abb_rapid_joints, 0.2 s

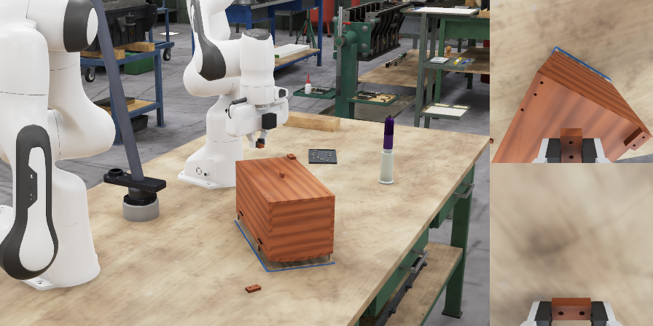R joints -39 20 -25 153 45 12 16, 166 -732 34, 0 -1 -100, -83 55 0, 30. L joints 28 -27 19 161 12 44 21, 308 110 227, 0 0 -100, 27 96 0, 16. Camera 1131 -1455 757, -46 83 -32, 88 48 -1
T_ROB_R: MoveAbsJ [-39.3,20.2,-24.8,153.2,45.2,11.6,16.3], vmax, fine, tool0;
T_ROB_R: g_MoveTo 30.4;
T_ROB_L: MoveAbsJ [27.6,-26.6,19.5,161.5,11.9,44.3,20.6], vmax, fine, tool0;
T_ROB_L: g_MoveTo 15.9;

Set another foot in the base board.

T_ROB_R: g_MoveTo 0.5;
T_ROB_L: MoveAbsJ [32.6,-23.9,19.2,160.8,11.2,42.7,8.7], vmax, fine, tool0;
T_ROB_L: g_MoveTo 0.3;
